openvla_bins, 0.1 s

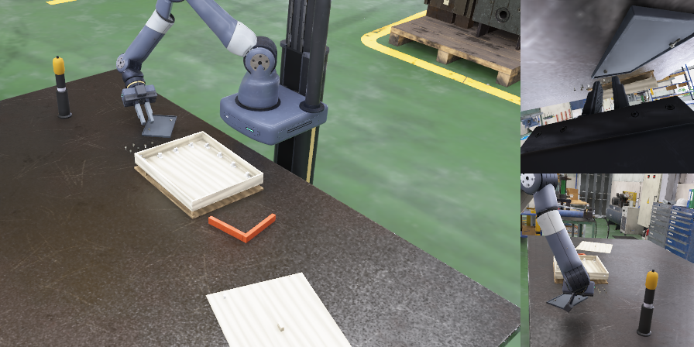R -383 -180 2162, 34 89 -30, 89 -20 41, 19. Base. Camera 1062, 5 -84 -54

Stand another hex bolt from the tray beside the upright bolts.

129 130 128 128 128 128 27 128 128 128
